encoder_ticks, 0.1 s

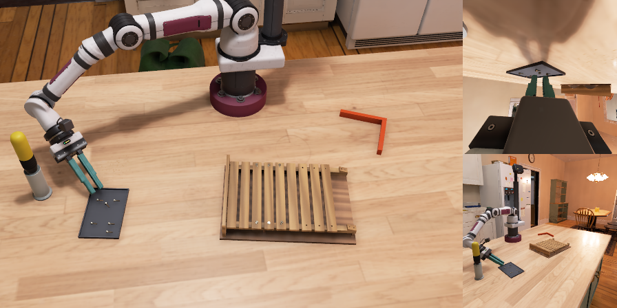R joints 73 79 48 22 98 20, 322 -404 34, 67 47 -58, -57 82 0, 11. Camera 1131 -171 995, -67 9 -74, 13 99 0
2878,2944,2597,2298,3163,2278,11

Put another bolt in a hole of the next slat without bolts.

2871,2939,2609,2307,3151,2280,11
